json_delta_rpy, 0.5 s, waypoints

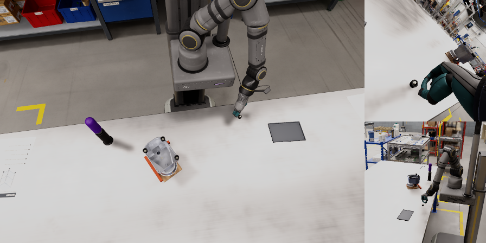R 305 190 24, 0 0 -100, 76 -65 0, 0, tips 15 35 90, 16 42 91, 6 37 56. Base. Camera 757 -80 870, -46 0 -89, 9 100 -4

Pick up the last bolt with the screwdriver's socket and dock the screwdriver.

{"arm": {"position": {"x": -1.0, "y": -1.5, "z": 2.3}, "rotation": {"roll": -0.1, "pitch": 0.0, "yaw": 0.0}, "thumb": {"thumb_x": 2.4, "thumb_y": 13.3, "thumb_z": -5.2}, "index": {"index_x": 1.5, "index_y": -8.9, "index_z": -2.7}, "middle": {"middle_x": -0.5, "middle_y": -0.5, "middle_z": 2.1}}, "base": {"forward": 0.0, "left": -0.1, "turn_left": 0.0}}
